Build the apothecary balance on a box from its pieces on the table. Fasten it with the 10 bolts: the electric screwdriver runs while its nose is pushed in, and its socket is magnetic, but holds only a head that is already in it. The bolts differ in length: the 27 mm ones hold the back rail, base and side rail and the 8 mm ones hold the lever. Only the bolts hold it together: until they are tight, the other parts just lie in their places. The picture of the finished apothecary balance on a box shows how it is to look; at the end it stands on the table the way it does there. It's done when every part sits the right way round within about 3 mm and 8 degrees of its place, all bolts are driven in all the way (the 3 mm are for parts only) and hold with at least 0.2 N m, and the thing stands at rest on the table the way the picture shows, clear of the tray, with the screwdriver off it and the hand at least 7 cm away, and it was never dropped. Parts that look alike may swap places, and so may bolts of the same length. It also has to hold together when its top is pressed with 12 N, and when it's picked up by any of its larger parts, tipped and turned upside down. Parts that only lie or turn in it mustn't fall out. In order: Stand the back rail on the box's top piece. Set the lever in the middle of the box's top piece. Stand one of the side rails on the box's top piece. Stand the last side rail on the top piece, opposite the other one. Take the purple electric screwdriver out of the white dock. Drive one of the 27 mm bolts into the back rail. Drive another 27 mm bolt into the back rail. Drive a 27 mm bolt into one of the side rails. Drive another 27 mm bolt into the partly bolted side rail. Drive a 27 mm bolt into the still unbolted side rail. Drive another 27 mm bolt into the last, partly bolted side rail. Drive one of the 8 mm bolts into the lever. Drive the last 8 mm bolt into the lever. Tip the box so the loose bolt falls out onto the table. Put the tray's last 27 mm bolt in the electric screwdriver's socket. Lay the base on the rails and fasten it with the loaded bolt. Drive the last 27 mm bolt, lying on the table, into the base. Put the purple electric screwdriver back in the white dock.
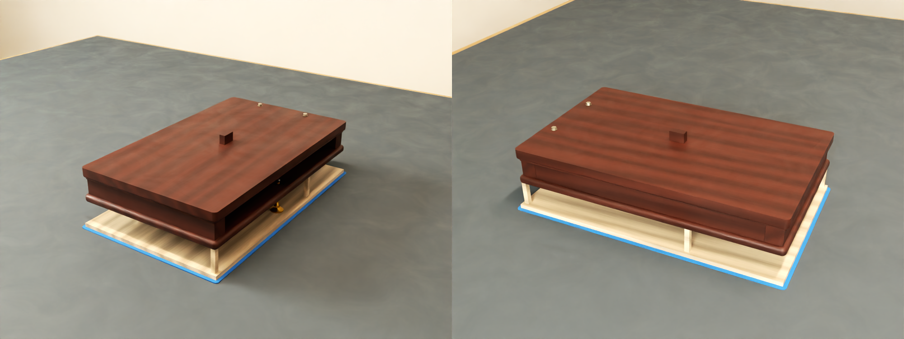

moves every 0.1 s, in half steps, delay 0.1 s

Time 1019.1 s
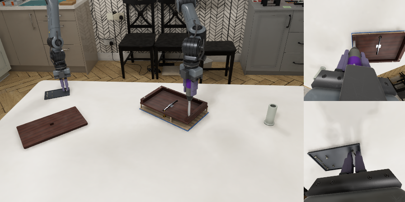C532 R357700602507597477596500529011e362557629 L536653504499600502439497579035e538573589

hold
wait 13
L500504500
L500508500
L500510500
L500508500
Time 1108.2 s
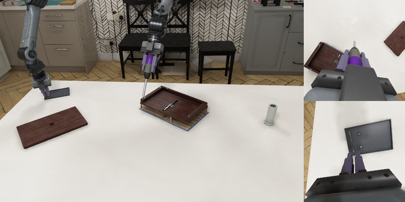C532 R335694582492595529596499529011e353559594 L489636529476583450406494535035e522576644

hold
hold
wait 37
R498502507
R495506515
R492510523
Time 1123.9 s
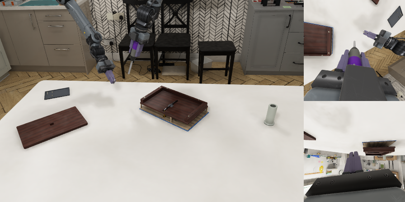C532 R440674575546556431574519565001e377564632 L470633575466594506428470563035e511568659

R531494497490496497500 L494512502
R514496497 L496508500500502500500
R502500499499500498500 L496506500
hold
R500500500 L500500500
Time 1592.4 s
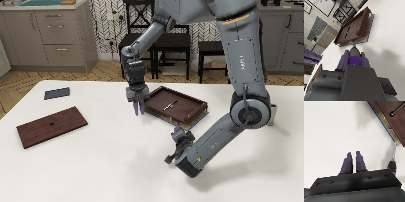C532 R478672493501600500596499527014e511589567 L523682473498535594557577473035e561597393

L503458497
L502452495
R500500500500496500500 L500454489499498498500
R497500499500490500505 L496460484496494495500e542480497
R497500499502484499500 L489468476491490493500
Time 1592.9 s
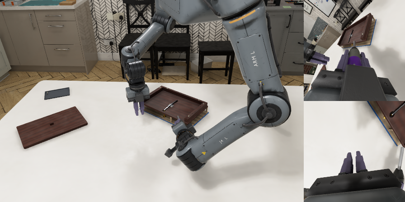C532 R478672493501600500596499528014e510589567 L523671471498535593558577472035e571593390

R499500498502478499500 L485478472487486490500
R498500494500472500500 L480488465485482489500
R496500495500468500506 L477494464482480486500
R497500497500466500500 L477496462479480485500
R498500494500466500500 L478496461482480486500
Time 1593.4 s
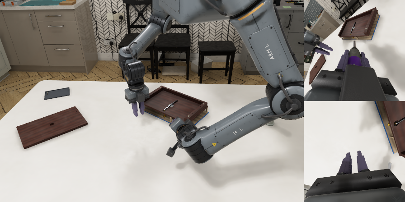C532 R477672492501600501587499549020e506590566 L519666463489549587569566471035e582587389

R498500494500466500500 L480496460482480486500
R497498493500466500504 L480494459479480485500
R496498495500466500500 L478494459479480485500e522486513
R498500494500466500500 L478494459480480486500
R496500495500466500500 L478494459482480486500
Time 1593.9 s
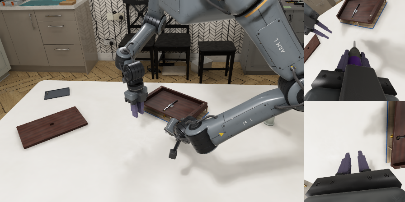C532 R477672490500600501566499575024e499589566 L513665451482567572583549475035e589582390

R497500493499466498504 L480494459481478484500
R497500493500468500500 L481494458479480485500
R498498494500468500500 L484496459480480486500
R500498496500466500500 L483498457480480486500
R498500494500466500504 L481496456479480485500
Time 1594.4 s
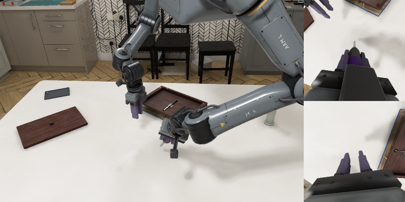C532 R476671489500600501539499592028e492589565 L507664440480582553593533484035e592580392

R495500493500466500500 L481492456479480485500e496506517
R495500493500466500500 L481492458480480486500
R498500494500466500500 L484494459482480486500
R498500494500466500504 L483492457481480484500
R498500494499468498500 L482490460479480485500
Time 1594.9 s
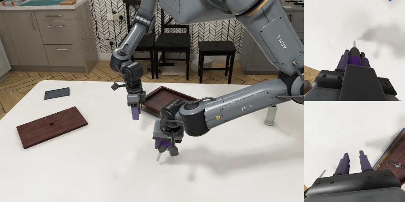C532 R476671487500600501507499600032e486588563 L503663428485593533599517498035e591582396

R496500495499468498500 L481490462479480485500e483516517
R498500494500466500500 L483490462479480485500e480518521
R497498493500466500503 L483490457479480485500
R497498493500470500500 L486492458482482486500
R498500494500474500500 L487494466485484489500
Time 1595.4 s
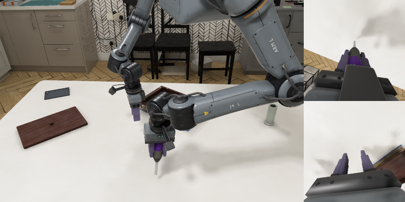C532 R475671486500600501474499597039e481587562 L498660416495599511599503516035e585586401

R499500498500480500500 L491496476488488492500
R499500498500486500500 L495496482492492495500
R499500498500492500500 L499498492495496498500
R501500497500498500504
L499498498
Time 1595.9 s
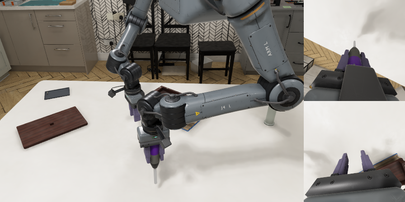C532 R475671485499600501458499591039e478587561 L496660410501600500597498526035e581589400

L498498501500500500500
hold
R500500500500500500497
hold
L500498500
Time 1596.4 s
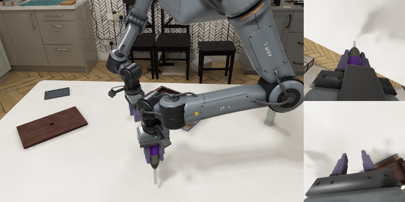C532 R475671485499600501458499591043e478587560 L496660410502600500597499526035e581589399

R500500500500500500507
hold
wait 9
B497499502
B489498507
B479496514
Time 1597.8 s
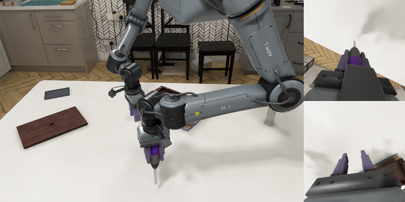C532 R475671485499600501458499591040e478587561 L496660410501600500596499526035e581589399

B469493520
B460491526
B453489531
B447488535
B442487539
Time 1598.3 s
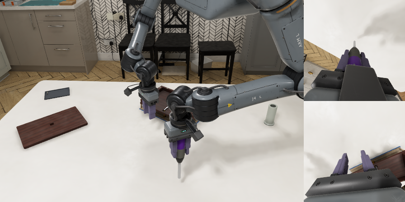C532 R493671489499600501449499586040e487587564 L521660417502600500594499535035e603589413

R501500502 B438486541
B436485542
B436484543
B437484542
B439486540
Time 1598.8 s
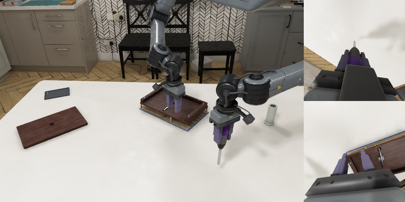C532 R521671500499600501436499577040e503587573 L560660434501600500587499550035e642589442

B443487538
B449488535
B456490529
B463492524
B472494519
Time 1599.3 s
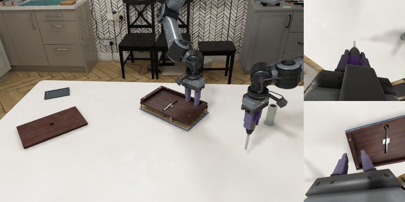C532 R543671513499600501427499568040e515587583 L590660452501600501579499561035e671589472

B482496513
B492498506
hold
hold
hold
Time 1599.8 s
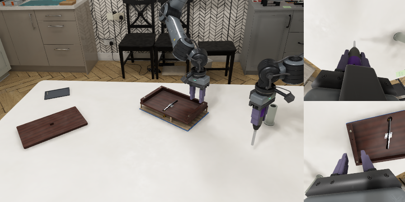C532 R547671516499600501424499565040e519587586 L597660456501600501577499563035e679589482

hold
hold
hold
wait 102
R501508502
R501516504
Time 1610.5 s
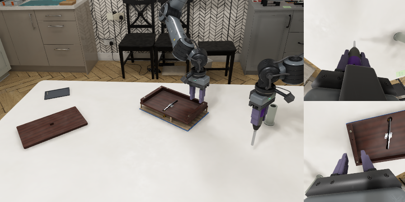C532 R547671516499600501424499566040e519587586 L597660457501600501577499563035e679589482

R504528505
R505538502
R505542502
R503544503500498500500
R501544502
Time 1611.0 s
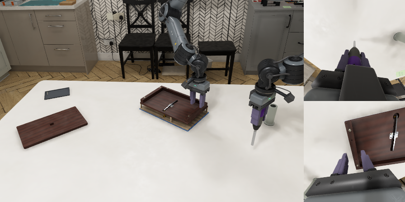C532 R548680517499600501424499565040e519587587 L597660457501600501577499563035e679589482

R500538500
R500528500
R500520500
R497512499
R497506499
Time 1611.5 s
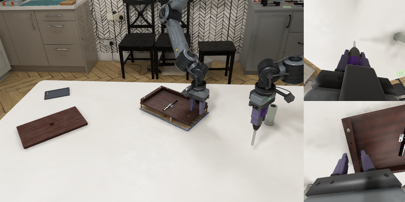C532 R548689517499600501424499565040e519587584 L597660457501600501577499563035e679589482

hold
R502502499
hold
hold
hold
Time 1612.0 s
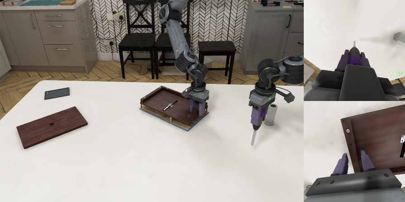C532 R548690517499600501424499565040e519588584 L597660457501600501577499563035e679589482

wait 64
R500498500
R497496499
hold
hold
R500500500500500500460
hold
hold
hold
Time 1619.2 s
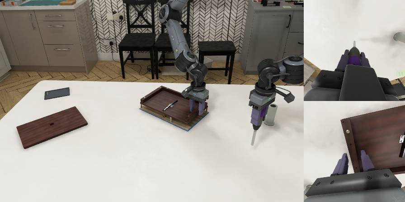C532 R548690517499600501424499565040e519587584 L597660457501600501577499563035e679589482

hold
hold
hold
hold
hold
hold
R500500500500500500500
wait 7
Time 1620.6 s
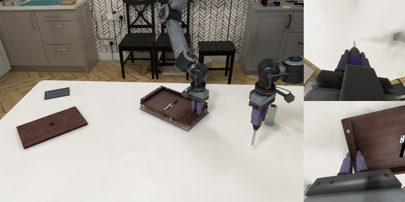C532 R548690517499600501424499565017e519587584 L597660457501600501577499563035e679589482

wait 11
R501500502
R501498502
R501496502499500498500
R503494501
R501490502497500497500
R501486502
R499486503497500497500
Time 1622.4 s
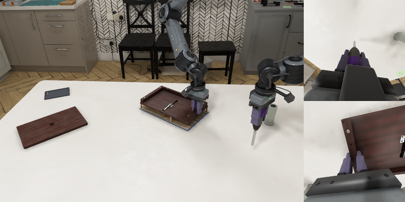C532 R548689517500600500424500565017e518587585 L597660456501600501577499563035e679589482

R498488501497500497500
R498490501499500496500
R497490499499502496500
R498490501499500496500
R499490503499500496500
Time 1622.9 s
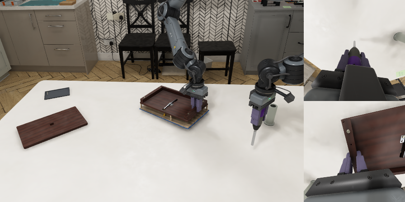C532 R547686517503600497424504565017e517585587 L597660457501600501577499563035e679589482

R499490503
R498492501499500498500
R498492501499500496500
R498492501
R500494500499500498500
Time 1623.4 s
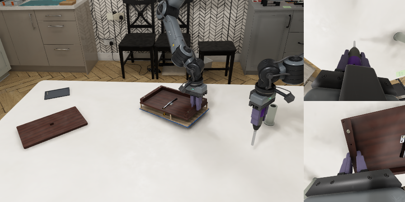C532 R547684518505600496424507565017e516584589 L597660457501600501577499563035e679589482

R500494500499500498500
hold
hold
hold
hold
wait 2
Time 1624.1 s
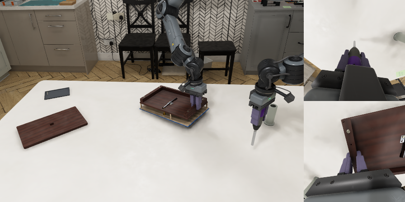C532 R547683518506600495424508565017e516584590 L597660457501600501577499563035e679589482

hold
hold
hold
hold
hold
hold
hold
R498498501
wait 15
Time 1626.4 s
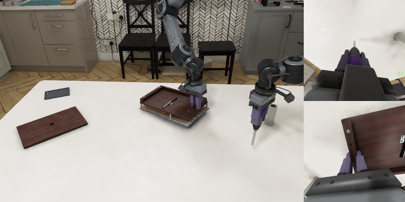C532 R547683518506600495424508565017e515584590 L597660457501600501577499563035e679589482

hold
hold
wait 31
R498494501497500499500
R496488501497500497500
R497482503496500495500
